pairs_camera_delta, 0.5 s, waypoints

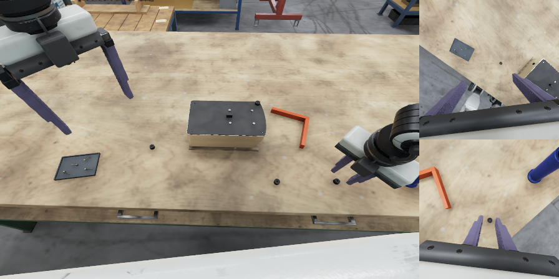R 364 93 511, 19 42 89, 63 64 -44, 34. L -232 -65 391, 1 57 82, 71 -59 40, 128. Base. Head -5 55. Camera 1279, 0 -58 -82

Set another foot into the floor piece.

R: position x=+3 y=+9 z=+9 rotation rx=-0.3 ry=+0.9 rz=+0.7 | L: position x=+0 y=+0 z=+0 rotation rx=+0.0 ry=+0.0 rz=+0.0 | base forward=+0 left=+0 turn_left=+0.0
